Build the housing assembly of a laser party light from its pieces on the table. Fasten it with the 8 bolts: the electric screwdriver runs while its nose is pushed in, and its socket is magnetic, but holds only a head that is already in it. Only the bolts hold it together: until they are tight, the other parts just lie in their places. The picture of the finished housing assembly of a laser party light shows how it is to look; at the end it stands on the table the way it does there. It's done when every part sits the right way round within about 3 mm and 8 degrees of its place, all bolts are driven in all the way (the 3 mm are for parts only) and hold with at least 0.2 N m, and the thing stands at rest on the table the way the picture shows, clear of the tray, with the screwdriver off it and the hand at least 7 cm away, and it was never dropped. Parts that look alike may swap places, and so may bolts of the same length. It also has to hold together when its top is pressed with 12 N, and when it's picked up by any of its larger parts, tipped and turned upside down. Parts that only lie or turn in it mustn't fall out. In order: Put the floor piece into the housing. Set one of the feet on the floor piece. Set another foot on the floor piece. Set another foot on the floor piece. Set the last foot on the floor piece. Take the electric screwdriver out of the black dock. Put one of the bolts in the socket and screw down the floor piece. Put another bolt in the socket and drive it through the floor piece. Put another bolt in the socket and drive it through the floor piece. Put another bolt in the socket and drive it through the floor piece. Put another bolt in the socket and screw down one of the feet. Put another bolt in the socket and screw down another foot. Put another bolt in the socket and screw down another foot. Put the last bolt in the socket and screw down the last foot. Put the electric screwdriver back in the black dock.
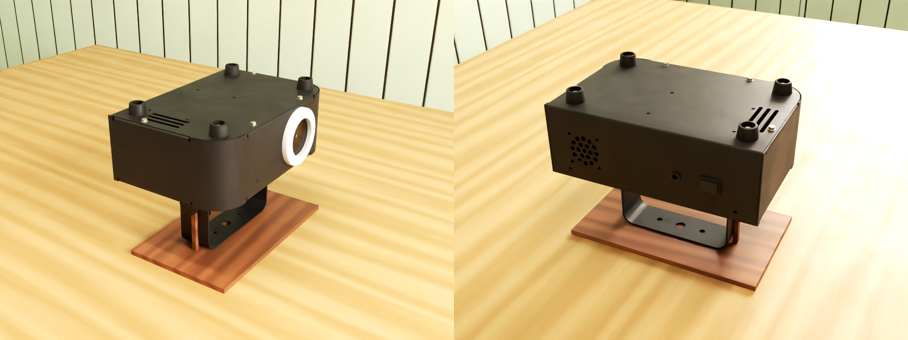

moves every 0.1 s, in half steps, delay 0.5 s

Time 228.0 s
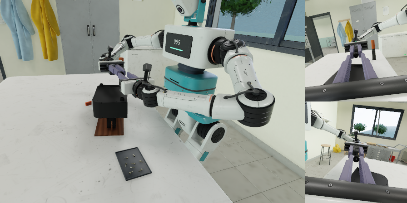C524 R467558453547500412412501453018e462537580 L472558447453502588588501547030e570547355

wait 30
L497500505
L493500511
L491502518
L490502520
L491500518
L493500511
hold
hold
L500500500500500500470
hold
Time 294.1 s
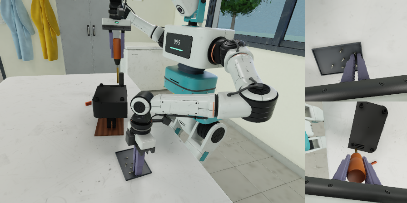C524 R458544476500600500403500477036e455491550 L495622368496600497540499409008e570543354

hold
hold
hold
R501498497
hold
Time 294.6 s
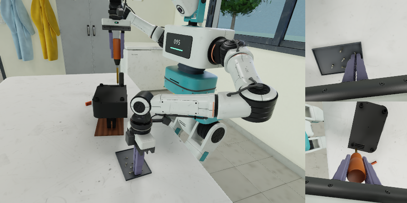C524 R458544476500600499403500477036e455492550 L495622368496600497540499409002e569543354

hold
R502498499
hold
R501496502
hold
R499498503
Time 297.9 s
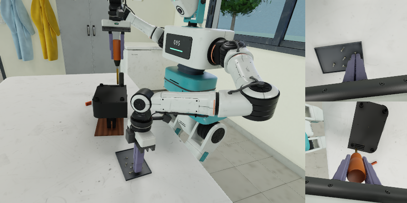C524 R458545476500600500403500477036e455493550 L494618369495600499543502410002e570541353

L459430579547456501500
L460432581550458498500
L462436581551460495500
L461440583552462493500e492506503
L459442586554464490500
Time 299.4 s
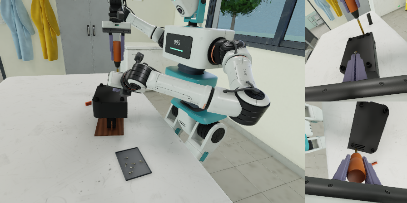C524 R458547476500600499403500477036e455493550 L465567430458544579591525534002e565548356

hold
R500510500
hold
hold
R500510500
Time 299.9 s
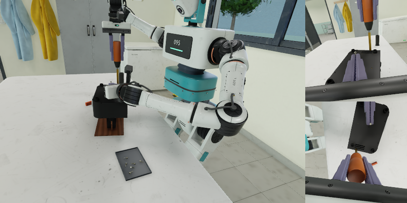C524 R458547476500600499403500477036e455493550 L458571445454521586588501547002e560561363

hold
hold
hold
R500510500
hold
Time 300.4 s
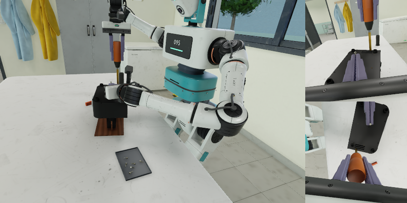C524 R458547476500600499403500478036e455493550 L458571445454522586588501547002e560561363

hold
hold
R500510500
hold
hold
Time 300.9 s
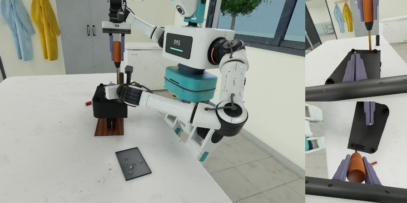C524 R458547476500600499403500477036e455493550 L458571445454522586588501547002e560561363

R498510501
hold
hold
hold
hold
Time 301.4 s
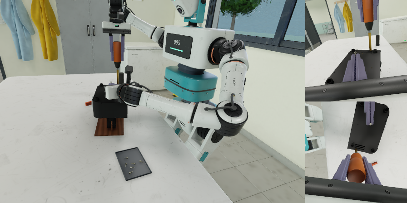C524 R459547476500600500403500477036e455493550 L458571445454522586588501547002e560561363

hold
hold
hold
hold
hold
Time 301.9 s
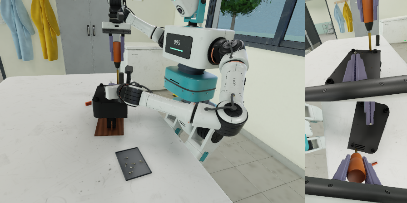C524 R458547476500600499403500477036e455494550 L458571445454522586588501547002e560561363

hold
hold
hold
hold
hold
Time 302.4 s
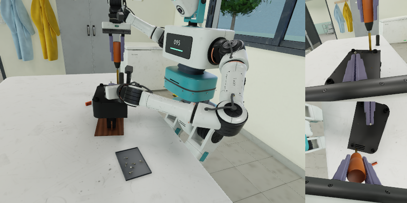C524 R458548476500600499403500477036e455494550 L458571445454522586588501547002e560561363

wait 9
R500506500
R500500500
R499486498500502500500
R499466496500508500500
R496444489500524500500e512466485
R494428475501548502500
R492428458501568502500
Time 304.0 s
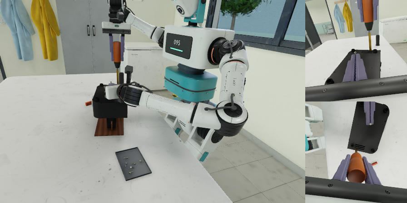C524 R458547476500600499403500477036e455494550 L458571445454522586588501547002e560561363

R492436446500580500500
R492446439500586500500
R494458432499588503500e530456433
R500474426499586503500 L500500500
R508494423499578503500
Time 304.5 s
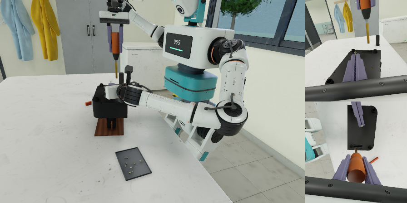C524 R457535473500600500400500504036e457487547 L458571445454522586588501547002e560560363

R510510435499562503500
R507516459498536501500
R504516482500516500500
R500510494
R501504497
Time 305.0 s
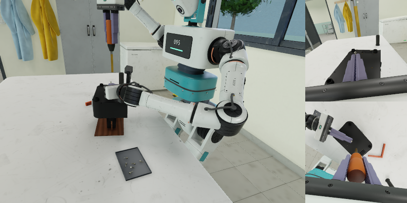C524 R457524455500600501433499575036e464476529 L458571445454522586588501547002e560560363

hold
hold
hold
hold
hold
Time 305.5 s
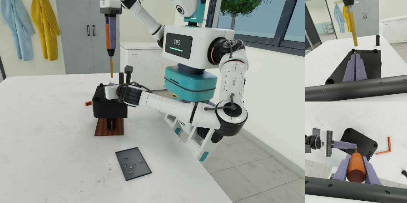C524 R458527447499600501453499588036e466475519 L458571445454522586588501547002e560560363

hold
hold
hold
R500498500
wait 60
R498502501
R497506499
R495510497
R494514496
R497514497
R499512498498498501500
R500508500498484501500
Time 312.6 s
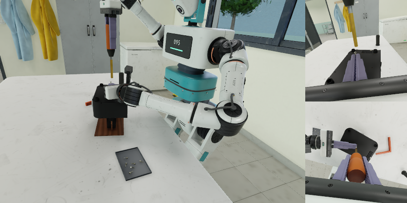C524 R458528447499600501453499588036e466475519 L458571445454522586588501547002e560560363

R500504500500464500500
R500500500500442500500
R498498501499426498500e492512501
R498498501499416498500
R498498501499412498500
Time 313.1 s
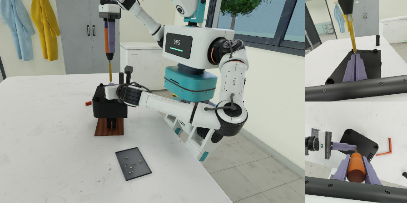C524 R457532446499600501453499588036e465477519 L458571445454522586588501547002e560560363

R500498500498412501500
R501498502498416501500
R500498500500430500500
R500498500499450498500
R500500500500472500500
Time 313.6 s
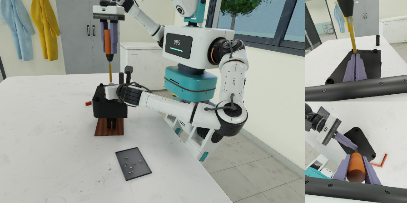C524 R456533446500600500413500549036e462480519 L458571445454522586588501547001e560561363

hold
hold
L500498500
R500500500500500500500
hold
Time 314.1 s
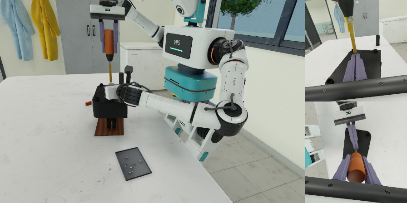C524 R456533446500600500402500482036e459485519 L458571445454522586588501547001e560560363

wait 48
L500500500500500500514
L500500500500500500512
hold
R502498499
hold
R502488499 L506498492
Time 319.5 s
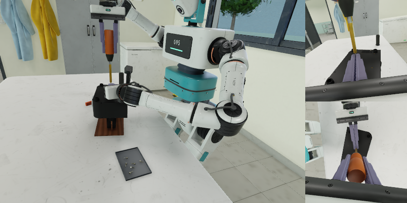C524 R456533446500600499403500478036e459485519 L458571445454522586588501547002e560560363

R502478499500504500500 L512494479501500497500
R507470489500524500500 L521490461502496482500e524468477
R513468477500546500500 L529486448504492463495
R521482461500568500500e528474465 L530488439507482439500
R527500449500586500500 L530498439511474420500
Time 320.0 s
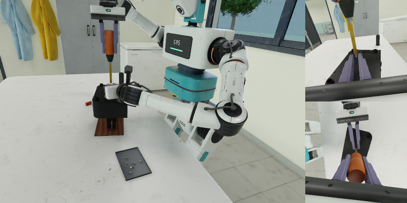C524 R456533446500600500403500478036e459485519 L458571445454522586588501547014e560560363

R528516444501592502500 L528508440511468414504
R529528444499592503500 L526518440510462412500
R527538449498588501500 L526522440508456413500
R523544456498580501500 L527528442505450416500
R515540470498558501500 L525532443505446420500
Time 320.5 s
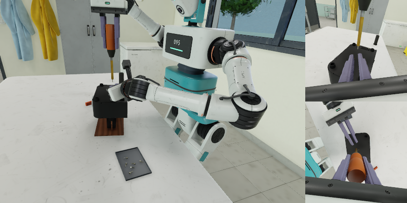C524 R460528440500600500402500518036e464481513 L464568432455534583578469555013e566550357

R509530484500532500500 L525534443503442423500
R504518494500514500500 L525536443502436425500
R502508499 L525538443500432430500
R501500502 L526540445497428436500
L526542445494426439500e490466501
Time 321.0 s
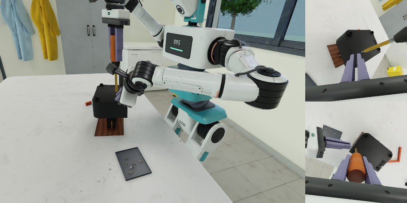C524 R467537427499600500444499583036e470480501 L472573416463561570506427568008e570533352

Re504494501 L524546447493422443500
L523550448491420448500e482474504
R500500500e504506501 L523554450488418451500
L521550451485416456500e475478506
L523558454483414462500
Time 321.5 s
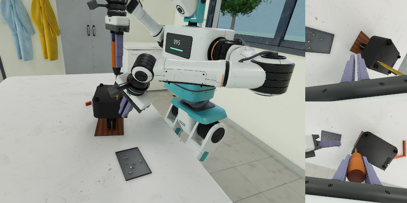C524 R468541426499600500453499588036e470481500 L478584401472582550425449543008e570524351

L519558456481414468500
L519568462481420475500
L515572470483432480500
L509558482487454487500
L504538492492476494500
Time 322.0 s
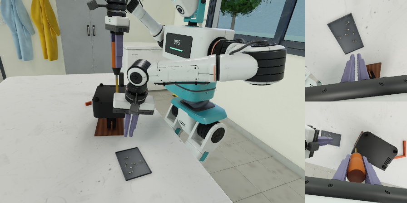C524 R468541426499600500453499588036e470480500 L484598387485596524404492475008e565518353

L501520497
L500510500
hold
hold
hold
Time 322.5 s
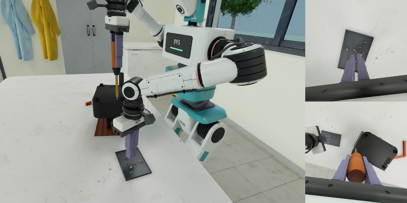C524 R468541426499600500453499588036e470480500 L487614379496600504434500425008e556520355

hold
hold
hold
hold
hold
hold
